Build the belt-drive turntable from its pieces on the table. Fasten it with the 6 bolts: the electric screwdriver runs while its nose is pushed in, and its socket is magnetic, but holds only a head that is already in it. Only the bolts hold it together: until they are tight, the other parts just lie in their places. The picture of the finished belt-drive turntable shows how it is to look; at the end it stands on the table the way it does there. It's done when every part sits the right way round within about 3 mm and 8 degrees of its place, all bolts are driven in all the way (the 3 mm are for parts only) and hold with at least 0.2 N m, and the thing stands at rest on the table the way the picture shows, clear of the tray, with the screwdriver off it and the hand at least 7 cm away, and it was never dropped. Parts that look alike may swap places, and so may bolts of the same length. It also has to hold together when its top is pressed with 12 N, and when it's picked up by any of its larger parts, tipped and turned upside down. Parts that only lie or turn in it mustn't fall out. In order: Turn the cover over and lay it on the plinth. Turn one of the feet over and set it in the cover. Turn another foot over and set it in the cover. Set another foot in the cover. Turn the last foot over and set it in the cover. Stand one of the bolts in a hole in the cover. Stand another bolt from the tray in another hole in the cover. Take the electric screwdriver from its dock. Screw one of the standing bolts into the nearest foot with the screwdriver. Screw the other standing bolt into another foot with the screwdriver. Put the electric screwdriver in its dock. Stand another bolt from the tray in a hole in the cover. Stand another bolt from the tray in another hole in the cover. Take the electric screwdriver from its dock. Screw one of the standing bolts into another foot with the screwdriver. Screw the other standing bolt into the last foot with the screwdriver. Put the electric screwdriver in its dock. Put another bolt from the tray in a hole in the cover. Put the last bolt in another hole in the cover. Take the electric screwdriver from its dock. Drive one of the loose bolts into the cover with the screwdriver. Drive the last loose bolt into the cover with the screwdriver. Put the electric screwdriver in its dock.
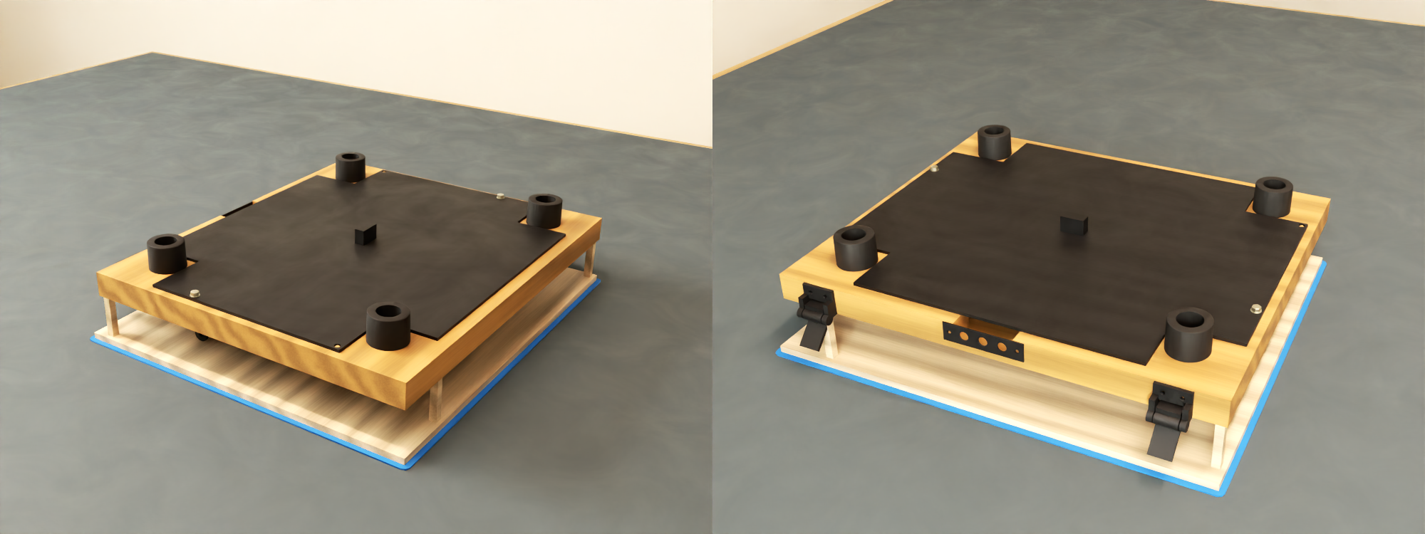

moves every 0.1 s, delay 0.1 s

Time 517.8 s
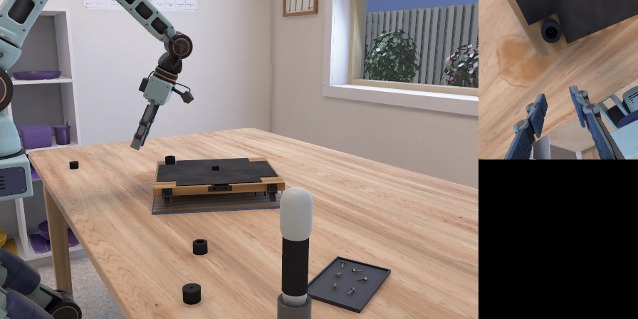C513 R429560568461592499501499400042e401443532

R458497511500499482500
R460497513500500482500
R459498516500500481500
R460501518500500482500
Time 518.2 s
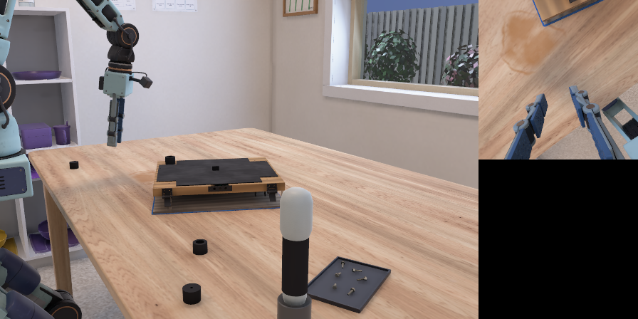C513 R411558573488599499501499400042e379432522

R462502519500500482500
R464502522500500482500
R466501526501501482500
R468500528501501482500
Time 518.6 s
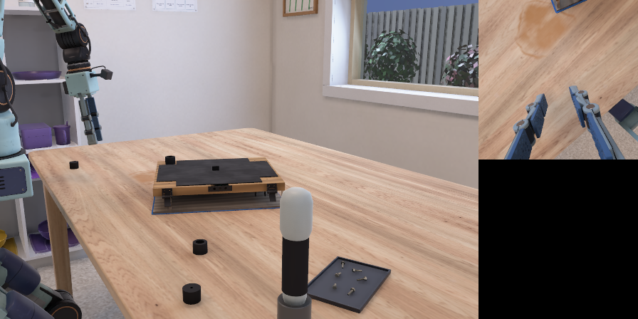C513 R394559582516599499502499400042e368430519

R467500526500501482500
R468501526500500482500
R468503529501500481500
R470506530501500481500
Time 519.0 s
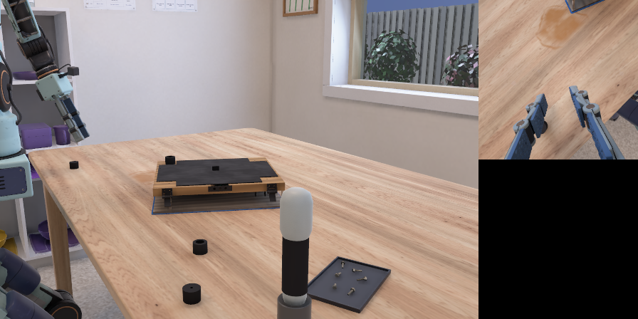C513 R379559595543590499501499400042e358434530

R472510529501500483500
R475515526501500485500
R480520521501500488500
R486523515500500491500
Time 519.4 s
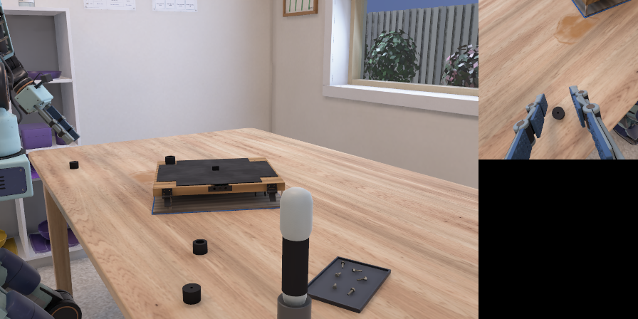C513 R367565607564577499500499400042e342446547

R492524510500500494500
R495522506501499497500
R498518503
R499512501
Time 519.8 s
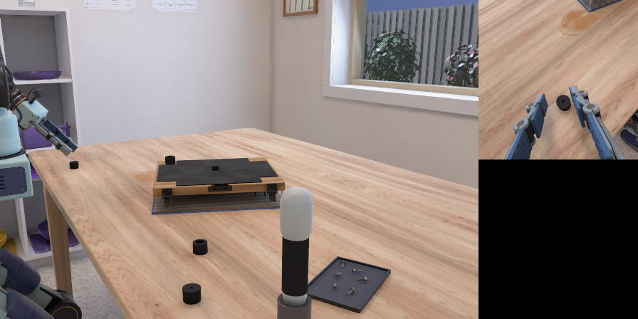C513 R364574611570571500500499400042e333457556

hold
R499501500
hold
hold
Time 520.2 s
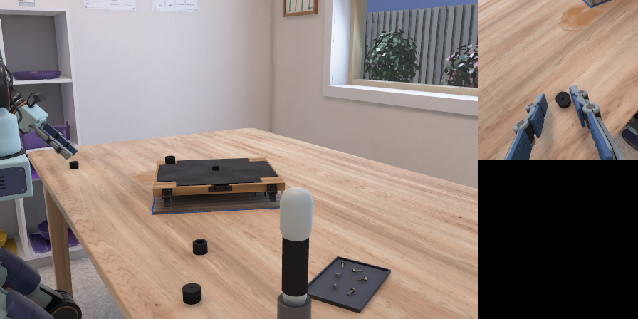C513 R364577611570571500501500400042e332459558

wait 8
R501502500
R502507498
R502513497
R502514497
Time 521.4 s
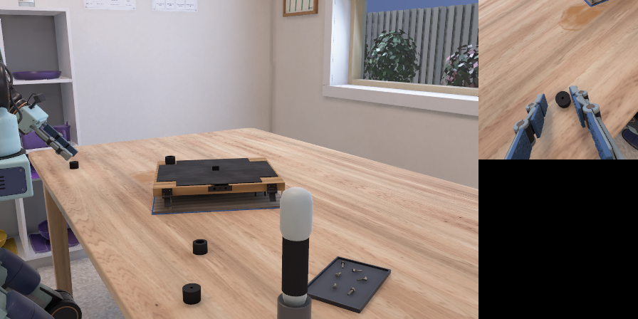C513 R364578611570571500501500400042e332459558

R502513498499500500500
R502510499
R502507500
hold
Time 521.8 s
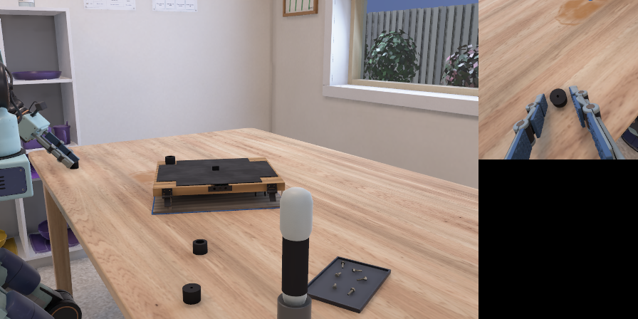C513 R365584610570571499501498400042e330463560

hold
R500500500501500500460
R500500500500500500460
R500500500500500500460
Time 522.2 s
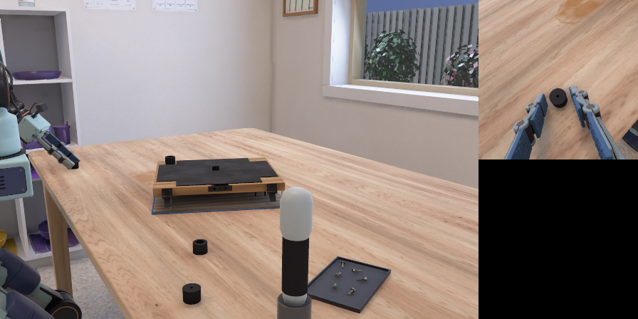C513 R365584610570571500501499400040e330463561

hold
hold
hold
hold
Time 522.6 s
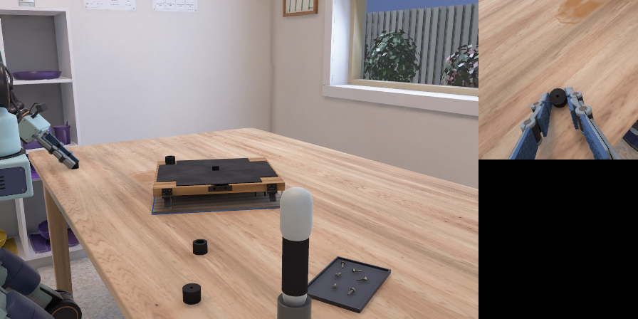C513 R365584610570571500501499400027e330463561

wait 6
R500500500500500501500
R500498500500500504500
R500497500500500507500
R501495500500500510500
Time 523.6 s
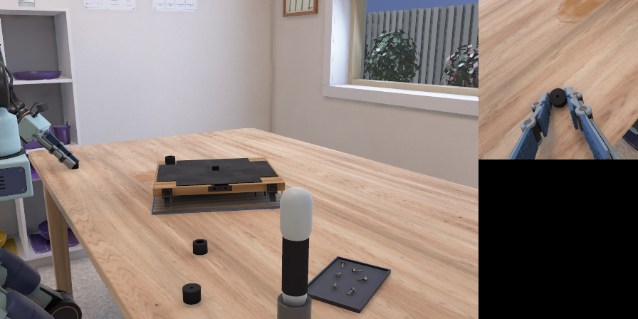C513 R365584610568573500501499400027e332462560

R502495499500500512500
R502496499499501515500
R501497499499500517500
R501497499500500518500
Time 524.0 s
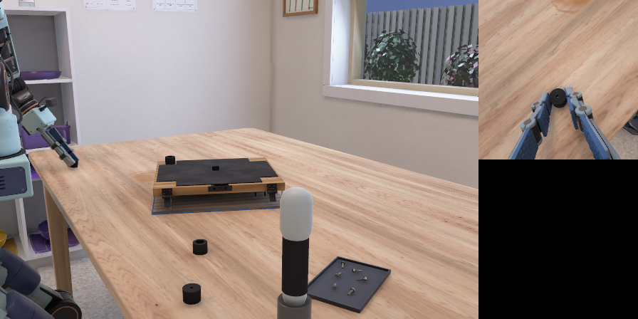C513 R366582609554584500501499400027e341454557

R502497500500500519500
R503498501499500519500
R503499501499500519500
R503500500500500519500
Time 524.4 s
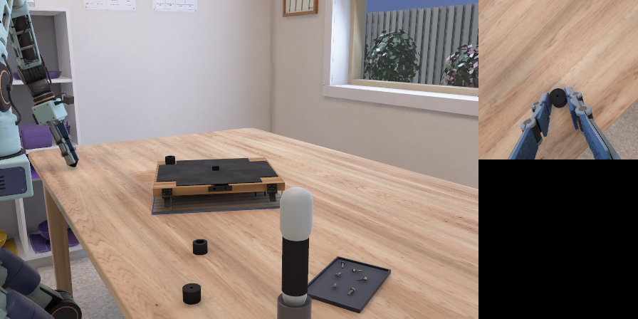C513 R367581609529596499501499400027e357447553

R503500500500501518500
R503499500500501518500
R503500500500500519500
R503501500500500519500
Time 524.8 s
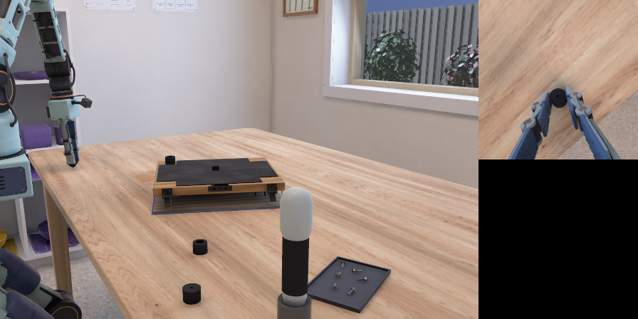C513 R368581609503600499501499400027e373446551

R503501501500500519500
R503501501500500519500e548514497
R503502500499500519500
R503503500500500519500
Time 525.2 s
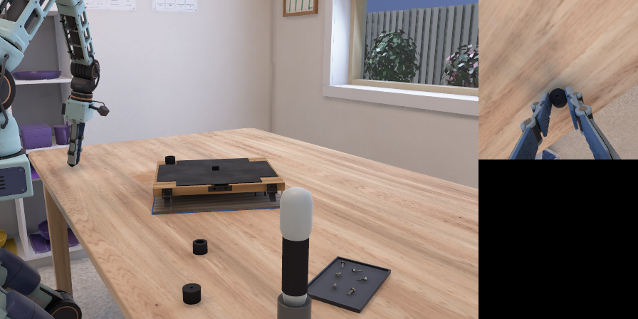C513 R370581610475597499501500400027e392449549

R502503499500500518500
R502503499500500518500
R502504499500500517500
R502503500500500515500
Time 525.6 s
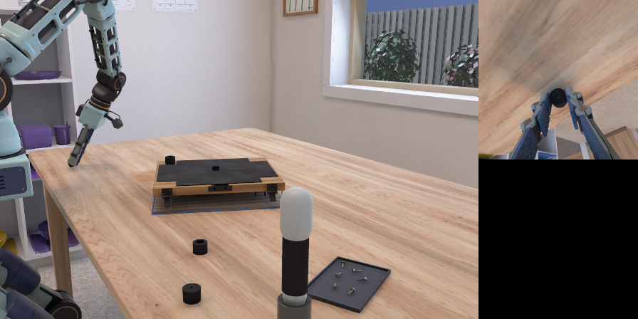C513 R371582609449586499502500400027e411459548

R501503500500500512500
R501504500500500510500
R501503500500500508500
R501502500500500506500
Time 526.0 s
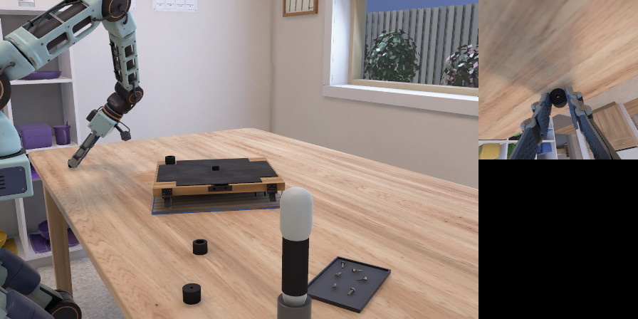C513 R372584609434575499502500400027e422469547

R501501499500500504515
R500501499500500502506
hold
hold
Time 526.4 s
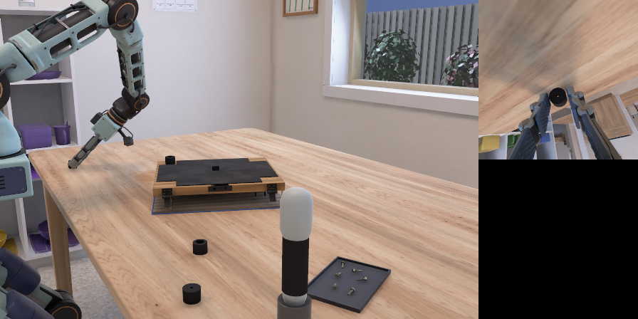C513 R372584609429570499502500400036e425473546

hold
hold
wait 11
R500500500500500500503
R500499500500500497500
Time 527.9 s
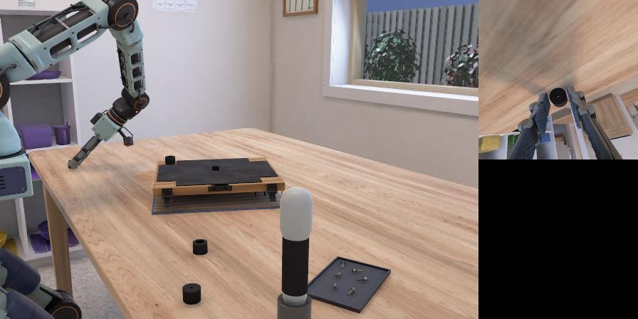C513 R372584609429570499502500400033e425473546

R499499501500500494500
R497498500500500491500
R498499499500500489500
R498499500500500486500
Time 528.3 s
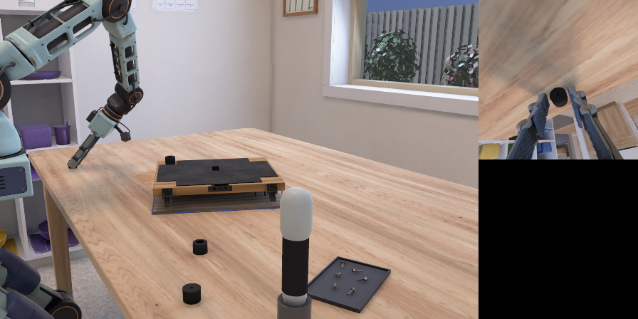C513 R371584609436577499502500400036e421469547

R497499500500500483500
R496498500500500482500
R497498500500500482500
R498499500500500482500
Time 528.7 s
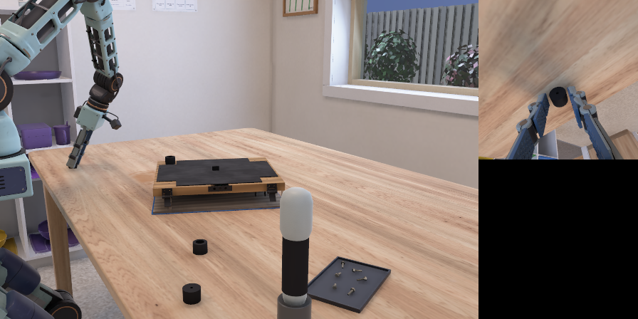C513 R370583609458591499501500400036e407457549

R497499500500500481500
R497499500500500481500
R496499500500500481500
R496499499500500481500e457492503
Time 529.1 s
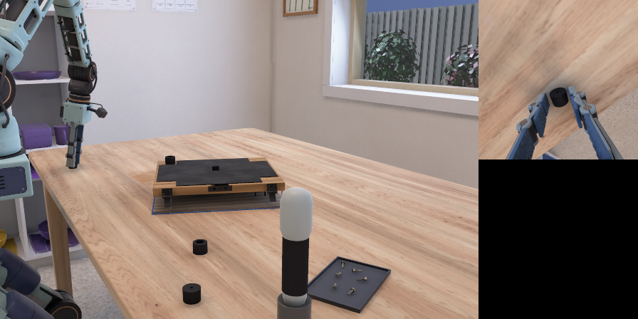C513 R369583609484599500501500400036e388449551

R496499499500500481500
R496500500500500482500
R496501500500500482500
R496500501500500481500
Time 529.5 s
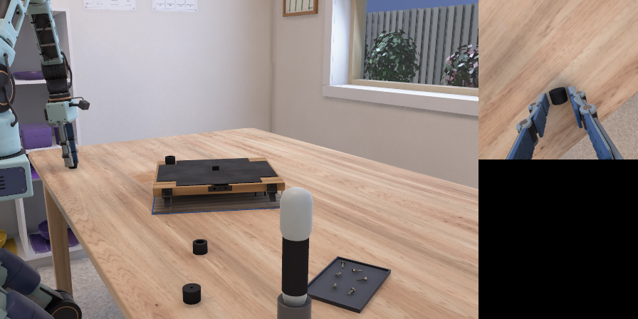C513 R366583609511599500501500400036e369446552

R496500501500500481500
R497501501500500481500
R497502500500500481500
R497502500500500482500
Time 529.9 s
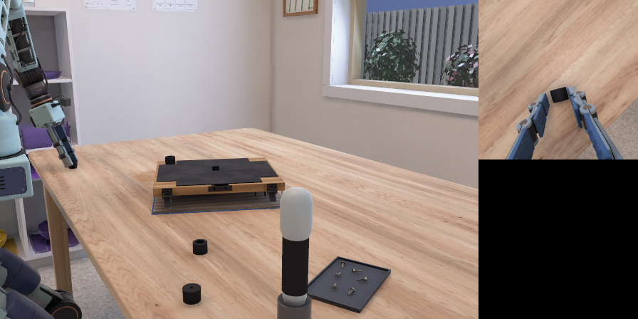C513 R365583610538593500500499400036e351449555

R497502499500499482500
R497502499500499484500
R497502500501500487500
R498502500500500489500
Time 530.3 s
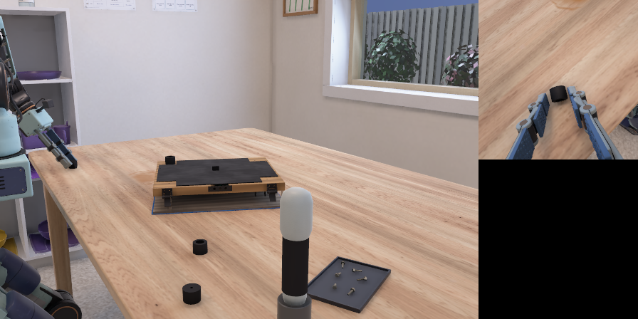C513 R363583609559580500501500400036e336457558

R498502499500500491500
R499501500500500493500
R499500499500500495500
hold
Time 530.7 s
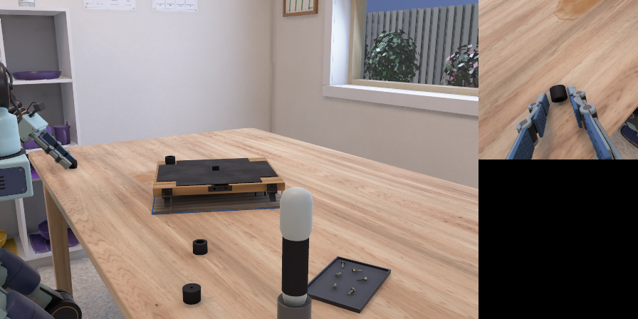C513 R363584609569572500500499400036e329462559

hold
hold
R500501500500500500464
hold
hold
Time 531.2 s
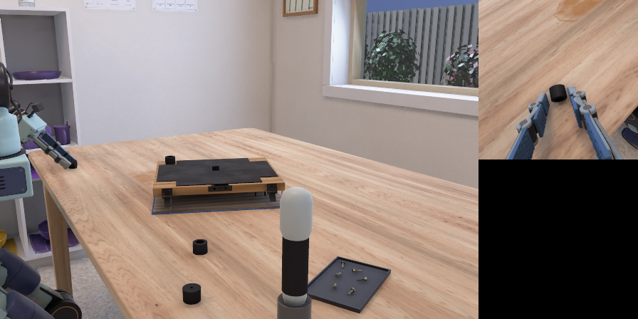C513 R362584609570571500501500400034e328463559

hold
hold
hold
hold
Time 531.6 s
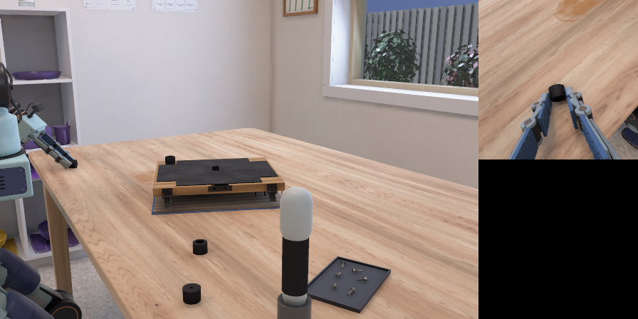C513 R362584609570571500501500400026e328463559

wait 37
Re509499504
Re515498507
R501497500
R500488501
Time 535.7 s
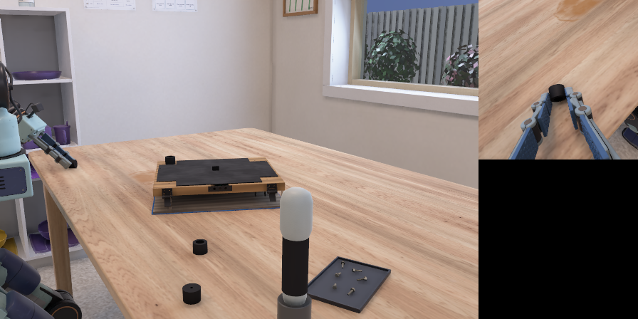C513 R362584609570571500501500400026e331463561

R501478501
R504468502501501501500
R509464503502501502500
R516460501504502502500
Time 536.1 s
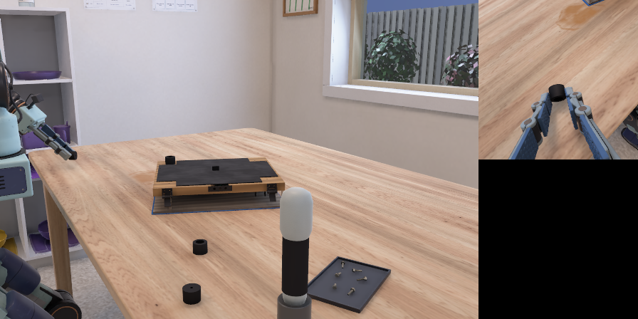C513 R363575610569572501500501400026e334457557

R523459499505503503500
R529463498507503505500
R535469498509504507500
R542475497511506508500
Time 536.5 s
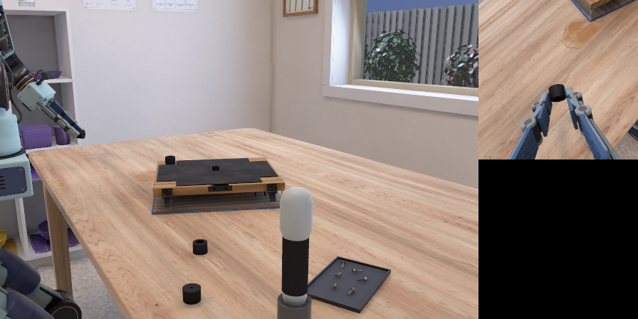C513 R372558610565576504497509400026e344444546

R546482496512506509500
R550489496513507510500
R551495497513507511500
R549498498512507512500
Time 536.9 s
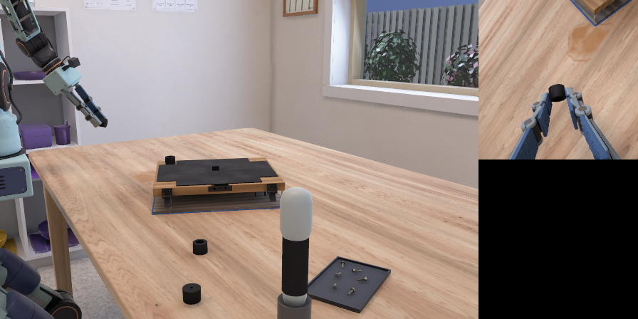C513 R393550608555583513485525404026e356435532

R549498497512507512500
R550497494512507512500
R550497492512507512500
R549498492511508513500
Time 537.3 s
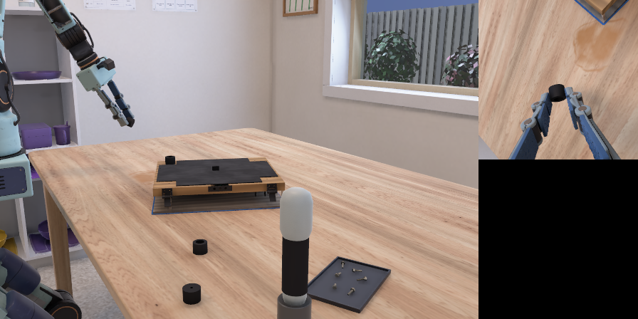C513 R415549606541588524469538412026e366432525

R547498491510508512500
R547497489510507512500
R546496487509507512500
R548495485509507512500
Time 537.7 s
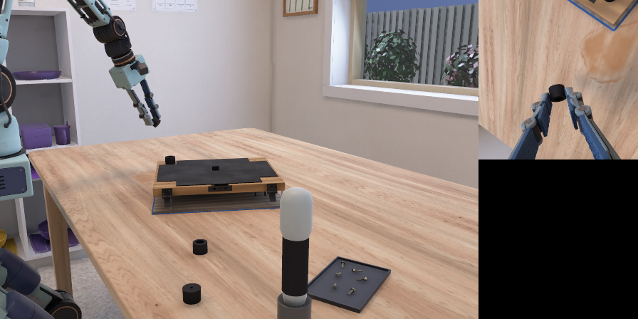C513 R436548602527590534452543424026e377431521

R551497484509507513500
R552498482510507514500
R551499481510508515500
R549499480509508515500e540517497
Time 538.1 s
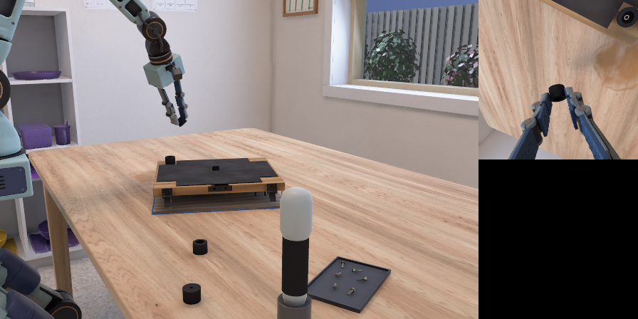C513 R458546595513589544435541436026e393435517

R548500479508507515500
R547500478507507515500
R548500474507508515500
R547502474507507515500
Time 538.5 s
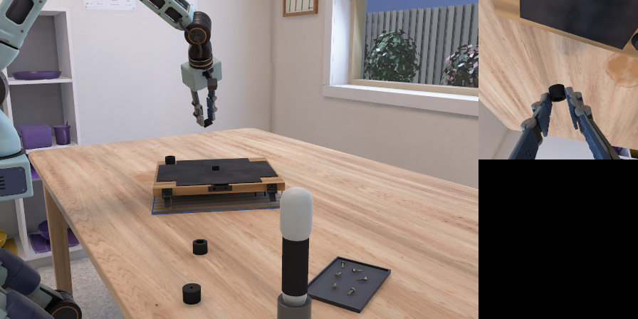C513 R479546585498585553420531448026e411443515

R546506475506507515500
R544512476505507515500
R540519479505506514500
R534524484504505511500
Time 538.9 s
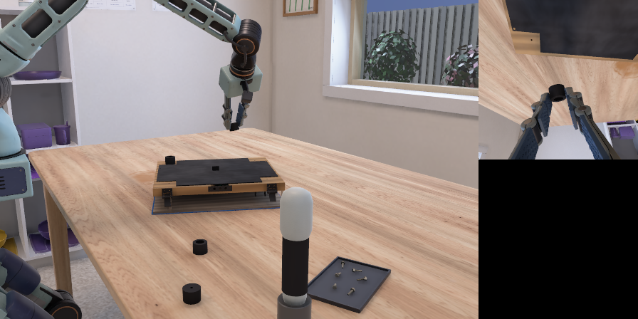C513 R500549574484577561410514459026e431459512

R527527489503504508500
R519527492502503505500
R512525494501502503500
R505521497
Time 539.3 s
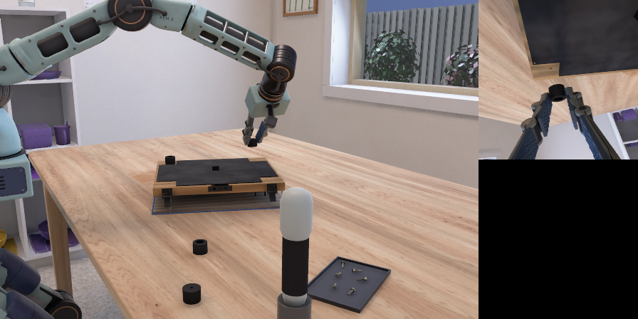C513 R512560568477572566407503464026e445480509

R501517499
R500511500
R500503501500500500500
hold
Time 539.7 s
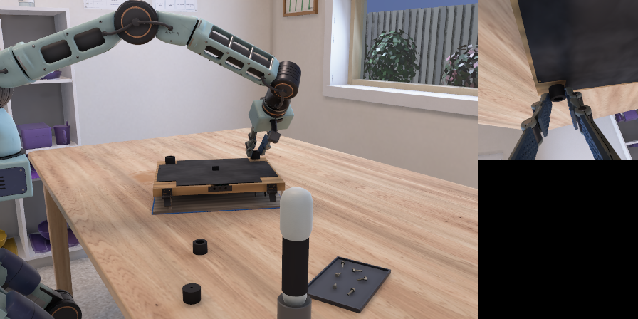C513 R513567567477571566406503465026e447485508

hold
hold
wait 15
R500501500
R499502500
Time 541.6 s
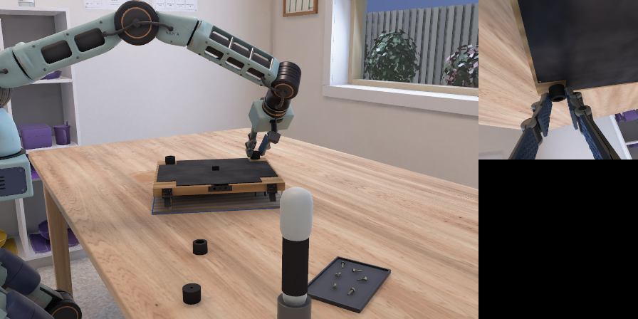C513 R513567567477571566406502465026e447485508

R498502500
R499502499
R500502499
hold
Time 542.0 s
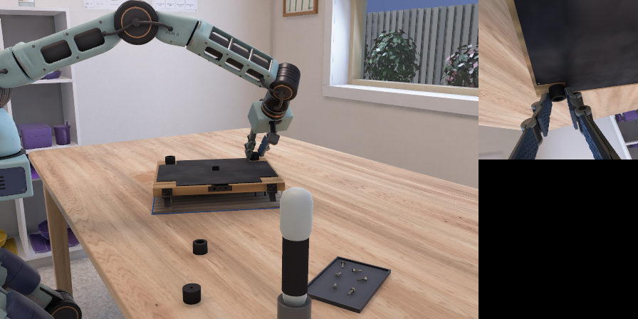C513 R513568567477571566406502465026e447485508

R500501500
R500501500
R500502500
R500503500
hold
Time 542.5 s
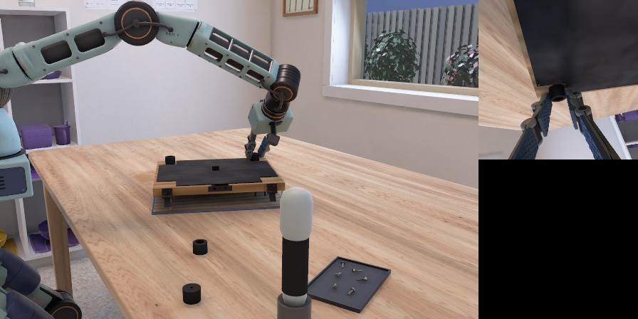C513 R513569567477571567406502465026e447485508

R500500500
hold
hold
hold
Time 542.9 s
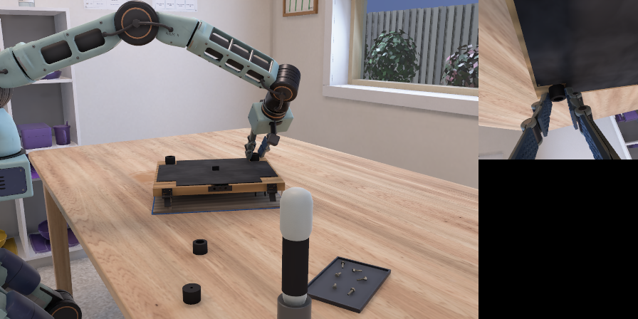C513 R513569567477571566406502465026e447485508

hold
hold
hold
R500500500500500500514
R500500500500500500513
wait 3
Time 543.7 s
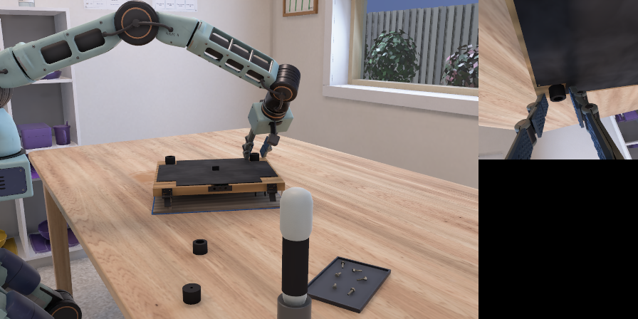C513 R513569567477571566406502465039e447485508

hold
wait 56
R500499500
R499493498
R498486495499500500503
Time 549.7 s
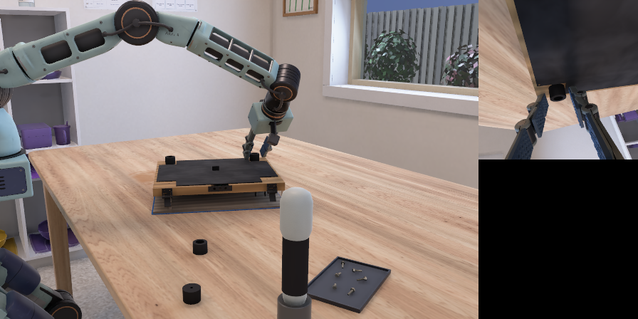C513 R513568567477571566406502465039e447485508

R496486488498500499500
R494490480496500499500
R492495469494500499500
R491498461493499498500
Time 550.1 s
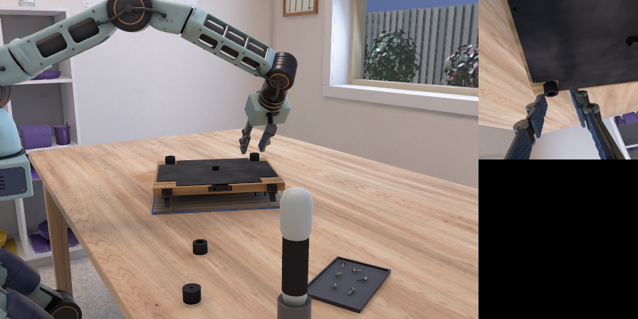C513 R511563560478574563406502465042e445478507

R489500454492499497500
R487501449491500497500
R486501448490500497500
R486501450490500498500
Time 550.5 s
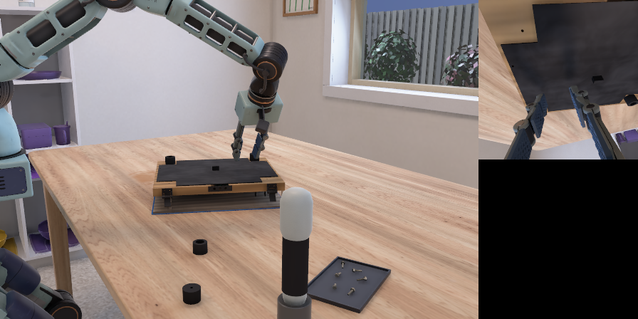C513 R505563540482582554406502465042e439468502

R485502451490500498500
R485502452490499497500
R486502451490499497500
R487502449490500498500
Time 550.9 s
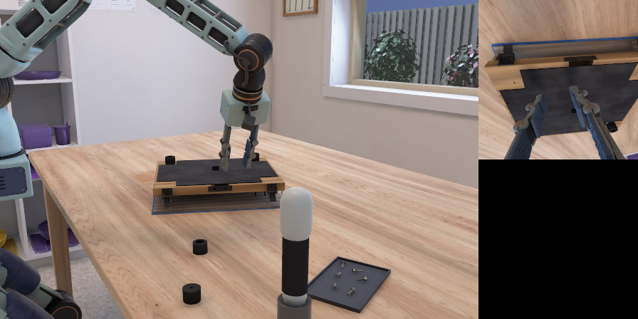C513 R499564518486590541406502465042e432459498

R487503447490500498500
R487504446490500497500
R487502447490500497500
R488500447490500497500
